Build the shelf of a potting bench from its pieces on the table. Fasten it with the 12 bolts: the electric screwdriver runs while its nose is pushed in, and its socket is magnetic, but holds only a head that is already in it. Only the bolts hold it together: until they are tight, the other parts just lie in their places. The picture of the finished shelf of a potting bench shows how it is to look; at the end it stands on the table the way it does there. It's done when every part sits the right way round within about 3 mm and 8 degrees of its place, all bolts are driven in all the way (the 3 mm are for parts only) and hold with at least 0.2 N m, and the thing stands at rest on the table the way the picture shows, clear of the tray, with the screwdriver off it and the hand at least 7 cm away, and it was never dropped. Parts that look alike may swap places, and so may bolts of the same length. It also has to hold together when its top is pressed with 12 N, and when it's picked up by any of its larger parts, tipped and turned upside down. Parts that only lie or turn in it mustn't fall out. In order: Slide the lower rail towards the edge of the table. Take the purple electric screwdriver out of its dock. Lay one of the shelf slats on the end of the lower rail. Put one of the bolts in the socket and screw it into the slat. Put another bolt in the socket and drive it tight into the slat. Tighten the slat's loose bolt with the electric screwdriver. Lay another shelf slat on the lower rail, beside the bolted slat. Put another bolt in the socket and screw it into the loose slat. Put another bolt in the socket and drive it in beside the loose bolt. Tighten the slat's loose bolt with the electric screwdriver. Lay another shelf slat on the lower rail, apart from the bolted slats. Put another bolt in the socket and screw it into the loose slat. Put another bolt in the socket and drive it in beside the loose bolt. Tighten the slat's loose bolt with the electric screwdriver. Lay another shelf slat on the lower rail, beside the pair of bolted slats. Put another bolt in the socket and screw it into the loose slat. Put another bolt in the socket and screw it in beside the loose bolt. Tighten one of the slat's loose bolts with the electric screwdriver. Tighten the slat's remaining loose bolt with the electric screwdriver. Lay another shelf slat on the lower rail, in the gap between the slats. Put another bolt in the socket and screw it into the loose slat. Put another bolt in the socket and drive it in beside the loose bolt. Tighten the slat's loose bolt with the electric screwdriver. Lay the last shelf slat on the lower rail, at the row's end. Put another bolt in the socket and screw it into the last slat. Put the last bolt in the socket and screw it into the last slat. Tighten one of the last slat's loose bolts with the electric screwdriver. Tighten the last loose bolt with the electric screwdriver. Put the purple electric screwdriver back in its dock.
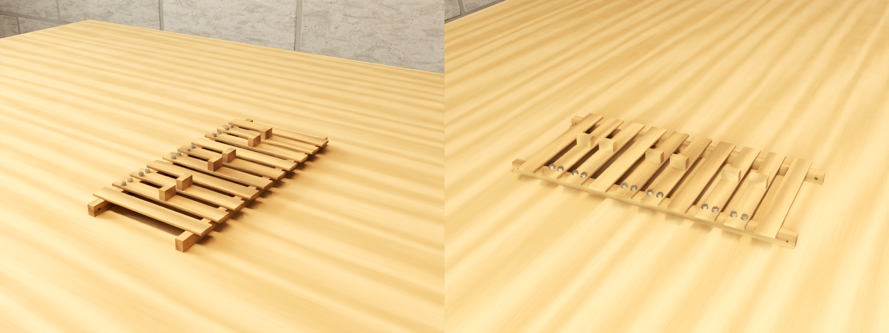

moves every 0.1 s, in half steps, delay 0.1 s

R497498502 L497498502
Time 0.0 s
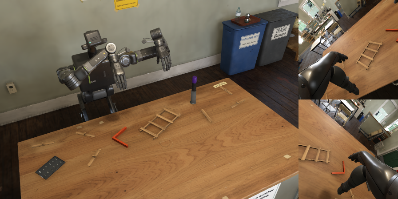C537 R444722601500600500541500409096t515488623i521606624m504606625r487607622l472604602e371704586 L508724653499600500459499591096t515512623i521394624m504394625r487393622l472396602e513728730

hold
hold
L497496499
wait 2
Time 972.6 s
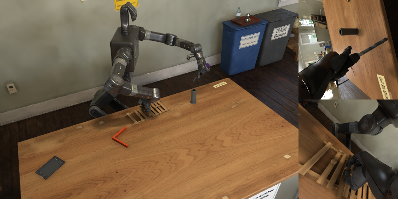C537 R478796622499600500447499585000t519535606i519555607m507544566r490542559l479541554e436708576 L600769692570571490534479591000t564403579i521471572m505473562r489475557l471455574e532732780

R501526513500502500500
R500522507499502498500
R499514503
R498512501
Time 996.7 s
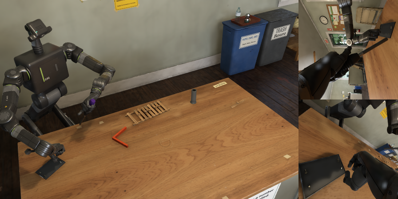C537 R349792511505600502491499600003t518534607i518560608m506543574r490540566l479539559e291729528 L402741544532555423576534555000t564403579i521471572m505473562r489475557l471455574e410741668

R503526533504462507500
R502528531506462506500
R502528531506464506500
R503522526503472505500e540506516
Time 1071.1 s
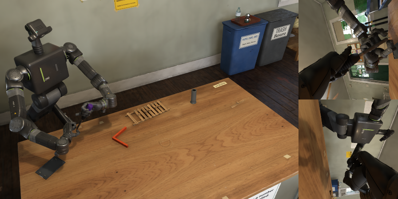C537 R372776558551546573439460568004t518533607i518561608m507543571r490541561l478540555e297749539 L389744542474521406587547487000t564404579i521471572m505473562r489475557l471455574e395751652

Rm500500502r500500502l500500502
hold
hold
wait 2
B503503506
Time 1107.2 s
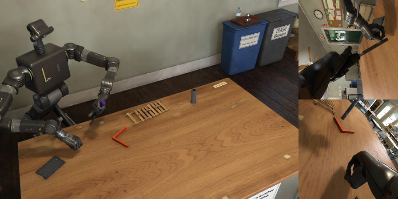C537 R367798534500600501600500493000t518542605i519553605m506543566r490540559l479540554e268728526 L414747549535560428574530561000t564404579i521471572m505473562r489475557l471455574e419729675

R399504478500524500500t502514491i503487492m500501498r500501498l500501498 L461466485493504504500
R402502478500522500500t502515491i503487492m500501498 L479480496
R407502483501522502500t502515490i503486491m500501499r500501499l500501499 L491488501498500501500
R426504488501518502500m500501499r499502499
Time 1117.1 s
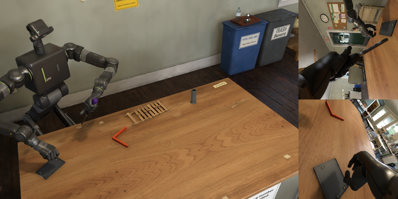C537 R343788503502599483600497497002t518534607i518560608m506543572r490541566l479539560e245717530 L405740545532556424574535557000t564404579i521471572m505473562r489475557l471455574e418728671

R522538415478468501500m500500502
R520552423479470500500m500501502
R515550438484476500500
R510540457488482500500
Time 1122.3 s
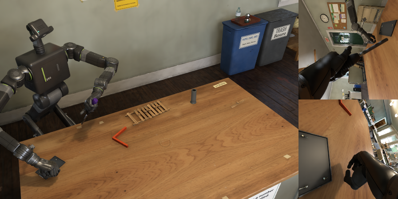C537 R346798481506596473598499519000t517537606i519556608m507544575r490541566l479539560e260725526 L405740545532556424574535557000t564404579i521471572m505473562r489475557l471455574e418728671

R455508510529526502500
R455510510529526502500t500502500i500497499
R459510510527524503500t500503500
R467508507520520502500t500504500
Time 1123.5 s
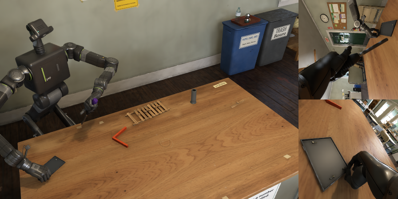C537 R334806486501600500600499494000t517541606i520550607m507544570r490541561l479539555e254725528 L405740545532556424574535557000t564404579i521471572m505473562r489475557l471455574e418728671

R498504524m500500497r500501497l500500498
R500504523m500500497l500501498
R501502525501500502500m500500497r500501497l500501498
R501502525m500500497r500501498
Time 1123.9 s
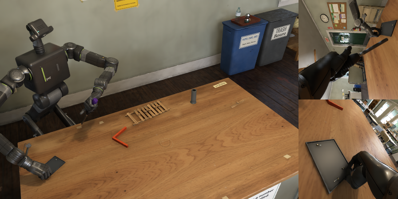C537 R334806489501600500600499494000t517541606i520550607m507544566r490541558l479540553e252725528 L405740545532556424574535557000t564404579i521471572m505473562r489475557l471455574e418728671

R501502525r500501498l500501499
R500502523500500500500m500501498r500501499l500501499
R500496521t503515490i503487490m500501500l500501500
R499488519t502509494i502493495m500500504r500500503l500500502
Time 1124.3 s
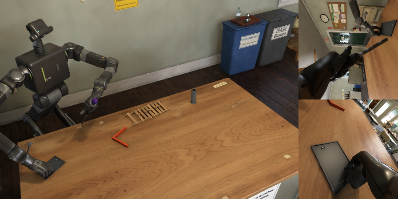C537 R334806493500600501600500493000t517541606i520550607m507545563r490542556l478541551e251724529 L405740545532556424574535557000t564404579i521471572m505473562r489475557l471455574e418728671

R498478513t501500499i500503499m500498506r500499504l500499504
R500468507t501493500i499510500m499499509r500498506l500498505
R499468503t500493501i499509501r500499503l500499503
R499478503t500494501m500500505r500500502
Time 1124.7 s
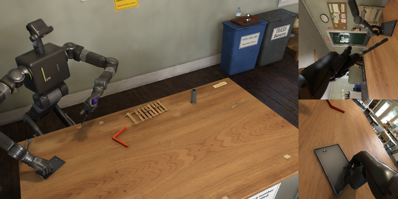C537 R333803495500600501600500493000t518538606i519556607m506543571r490541561l478540556e249722529 L405740545532556424574535557000t564404579i521471572m505473562r489475557l471455574e418728671

Rm500500502r500500502l501500502
hold
Rr500500502
Rr500500502l500500502
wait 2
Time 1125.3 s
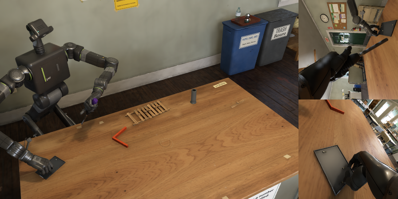C537 R333801495500600501600500493003t518534606i518560608m506543574r490541565l479539559e248721529 L405740545532556424574535557000t564404579i521471572m505473562r489475557l471455574e418728671

Rr500499501
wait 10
Rt500501500i500498500
R497498502500504500500t500501499i500499499
R493498500500510500500t501506497i501495497m500500498r500501498l500500499
R484498496500522500500t501511495i502491495m500500497r500500497l500500497
R477498492498530501500t502515492i503487492m500500497r500500497l501500497
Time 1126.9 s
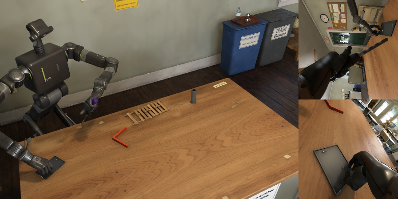C537 R333801495500600501600500491000t518535605i519558607m506543573r490540566l478540559e248720529 L405740545532556424574535557000t564404579i521471572m505473562r489475557l471455574e418728671

R471498494498536501500t501512494i502489494m500500497r500500497
R469500495500538500500t501511494i502490495m500500497r500500497l501501498
R469500495500540500500m500500497r500500497l500500498
R469500495500540500500t501512493i502489494m500500497r500500497l500500498
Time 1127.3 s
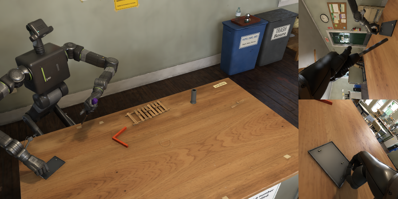C537 R328802493500600500595500468000t518542604i519553605m506543569r490540562l479540556e243717531 L405740545532556423574535557000t564404579i521471572m505473562r489475557l471455574e418728671

R475498496499534498500t502513492i503488493m500500497r500500497l500500498
R477500497500526500500m500500497l500501498
R486506499500516500500t502514492i503487493m500500497r500501498l500501498
R494510501500508500500m500501498l500501498
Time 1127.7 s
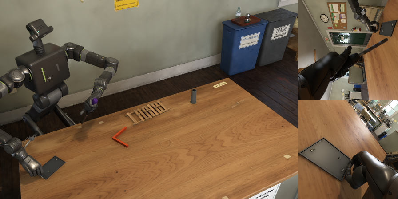C537 R322802492501600500585500448000t518542605i519552606m506543566r490540559l479540553e240715532 L405740545532556424574535557000t564404579i521471572m505473562r489475557l471455574e418728671

R498514504t502514491m500501498r500501499
R500514504t502515490i503486491m500501499r499501499l500501499
R502512508m500501499
R507506512r500501499
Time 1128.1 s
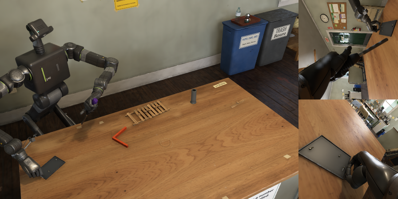C537 R322805492500600501583500445000t518542605i519552606m506544563r490541557l478541551e240716532 L405740545532556424574535557000t564404579i521471572m505473562r489475557l471455574e418728671

R507502517t502516490r500501499
R509504520
R509504520r500501499
R510500517
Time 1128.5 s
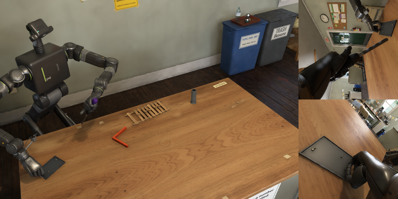C537 R323806494501600501583500445000t518542606i519552607m506545563r490542556l478542551e241717532 L405740545532556424574535557000t564404579i521471572m505473562r489475557l471455574e418728671

R509492516t501512492i502489493m500500502r500500501l501499501
R508486514t501505496i501495497m500499505r500497503l501498503
R503474510t500494500i499507500m500499509r500498506l501497506
R501466506t499492501i498509501m500500507l500499505
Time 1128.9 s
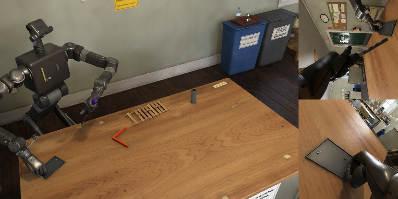C537 R325806497500600501583500445000t518542606i520552607m506545565r490542557l479541552e241717532 L405740545532556424574535557000t564404579i521471572m505473562r489475557l471455574e418728671

R500470504m500500506r500500503l500499503
Rm500499503r500500502l500500502
Ri500501500m500500502r500500502l500500502
Rm500500501r500500502l500500502
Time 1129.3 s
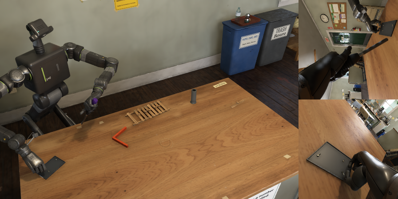C537 R325801498500600500583500445003t517534607i518560608m506544573r490540562l479539557e240715532 L405740545532556423574535557000t564404579i521471572m505473562r489475557l471455574e418728671

Rr500500502l500500502
Rr500500502
Rr500500502
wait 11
R500492504t500501499i500499500
R501482506t501503498i501497499m500500499r500500499l500500499
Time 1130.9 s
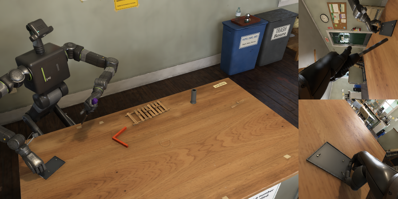C537 R325801498500600501583500445003t517534607i518560608m506544574r490540566l479539560e240715532 L405740545532556424574535557000t564404579i521471572m505473562r489475557l471455574e418728671

R510478522t501507496i501493497m500500497r500500497l501500497
R527488547t502512494i502489494
R543502574t502515492i503487492m500500497r500500497
R552508585i502490494m500500497r500500497l500500497
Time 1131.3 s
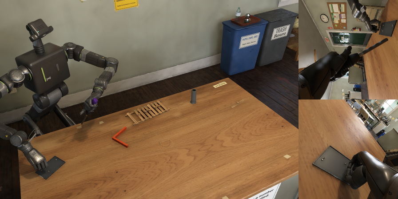C537 R329799503501600501583500445000t518541603i520553604m507544571r490540563l479539557e239715532 L405740545532556424574535557000t564404579i521471572m505473562r489475557l471455574e418728671

R554508584t501511494i502491495m500500497r500500497
R551508577t501512494i502490495m500500497r500500497
R541508562i502489494m500500497r500500497l500501498
R526508541t501513493i502488494m500500497l501501498
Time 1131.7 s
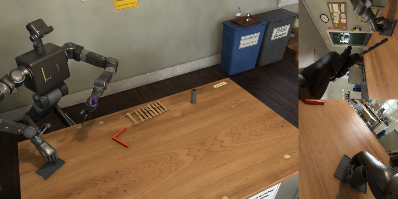C537 R339801519500600500583500445000t518542604i519553605m507544567r490540560l479539554e245721530 L405740545532556424574535557000t564404579i521471572m505473562r489475557l471455574e418728671

R515510521t502513492i503487493m500500497r500501497l500501498
R505514509m500500497l500501498
R499514503t502514491i503487492m500501498
R496512498i503487492r499501499l500501499
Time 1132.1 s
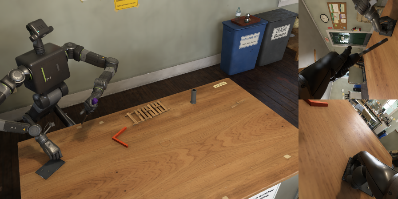C537 R341804523500600500583500445000t518542605i519552606m507544564r490541557l479541552e248725530 L405740545532556424574535557000t564404579i521471572m505473562r489475557l471455574e418728671

R494508494
R491506492t502515490r499502499
R490504490i503486491
R489504488
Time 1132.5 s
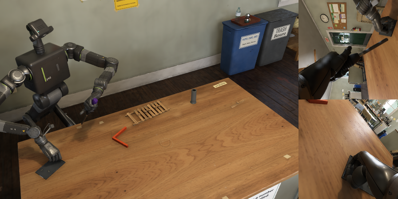C537 R340806521500600501583500445000t518542605i519552606m507545563r490542556l478541551e248725530 L405740545532556424574535557000t564404579i521471572m505473562r489475557l471455574e418728671

R489500488
R489498488
R490494487t502514491i503487492
R492488491t501508495i501493496m500500503r500500503l501499503
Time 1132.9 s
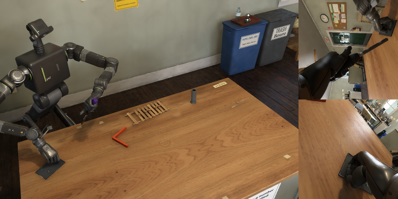C537 R338807518500600500583500445000t518542606i519552607m507545563r490543556l478542551e247724530 L405740545532556424574535557000t564404579i521471572m505473562r489475557l471455574e418728671

R494478494t500498499i500503500m500497506r501497505l501498507
R497468499t500492501i499508501m499499510r501498509l500498505
R498468501i499508501l500499503
Rr500500504l500500502
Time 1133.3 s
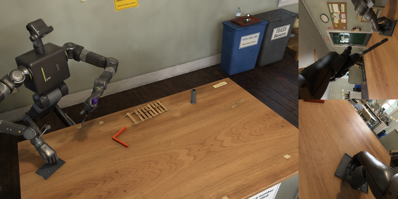C537 R337803517500600500583500445000t518538606i519556607m506543571r490540563l479539557e245722531 L405740545532556424574535557000t564404579i521471572m505473562r489475557l471455574e418728671

Rm500500502r499500502
R501496502l500500502
Rr500500501
Rl500500501
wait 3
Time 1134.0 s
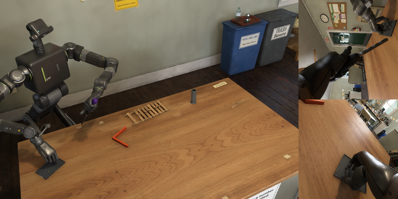C537 R337801517500600501583500445003t518534607i518560608m506543574r490541566l478539559e245721531 L405740545532556424574535557000t564404579i521471572m505473562r489475557l471455574e418728671

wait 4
R498492501
R500480500
R504466491498494504500
R510456478492484509500
R518454464489474513500
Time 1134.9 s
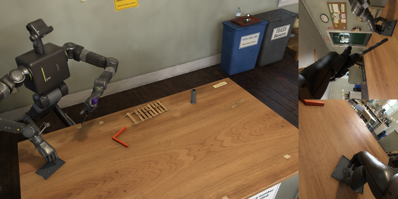C537 R338797515499600500585501447003t518534607i518560608m506543574r490541566l478539559e244720531 L405740545532556424574535557000t564404579i521471572m505473562r489475557l471455574e418728671

R523456456488470516500
R524462454488468516500
R523466452489466513500e531496486
R523474447489464509500
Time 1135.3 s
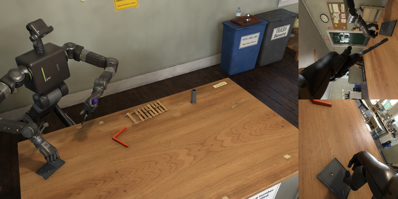C537 R342789506490599491593506465003t518534607i518560608m506543574r490541566l478539559e249720529 L405740545532556424574535557000t564404579i521471572m505473562r489475557l471455574e418728671

R525484448490462506500
R524498449489462504500
R521508449489464502500
R519518445489464497500
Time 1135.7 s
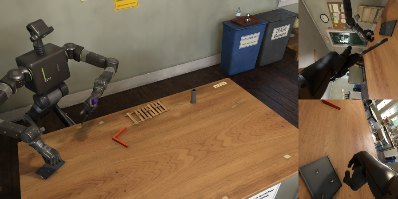C537 R347788495489598481599509489003t518534607i518560608m506543574r490541566l478539559e255720527 L405740545532556424574535557000t564404579i521471572m505473562r489475557l471455574e418728671

R520528447489464493500
R518538448488464491500
R516544452487468489500
R513542458486472487500
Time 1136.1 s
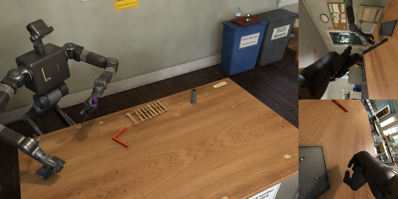C537 R351794483499596473599504512003t518534607i518560608m506543574r490541566l478539559e261724526 L405740545532556424574535557000t564404579i521471572m505473562r489475557l471455574e419728671

R509536472488478491500
R506522483492486493500
hold
hold
